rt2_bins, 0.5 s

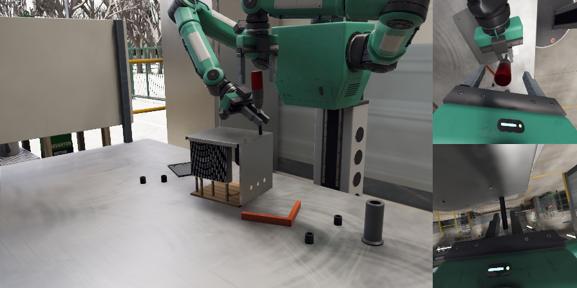R 499 110 232, -8 86 -50, -100 -7 4, 24. L 504 98 353, -1 -1 -100, -94 33 0, 86. Camera 1343 864 438, -64 -73 -24, -75 67 -3

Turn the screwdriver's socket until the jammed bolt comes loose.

0 130 128 128 127 129 57 200 128 127 128 128 128 128 55
